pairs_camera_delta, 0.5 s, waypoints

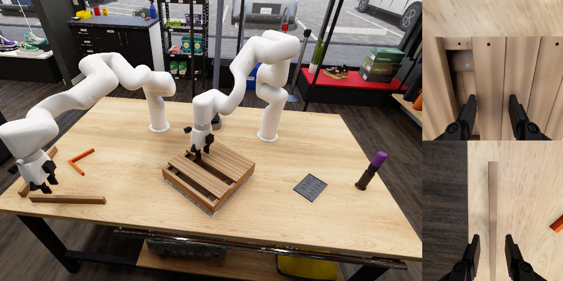R -635 173 868, -2 78 62, 1 -62 78, 36. L -41 53 1038, -2 78 63, 65 -47 60, 47. Camera 807, 3 -78 -63

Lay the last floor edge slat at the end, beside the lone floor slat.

R: position x=+37 y=+46 z=+39 rotation rx=+0.1 ry=+0.0 rz=+0.0 | L: position x=+0 y=+2 z=+0 rotation rx=-0.3 ry=-0.2 rz=+0.1 grip=-1
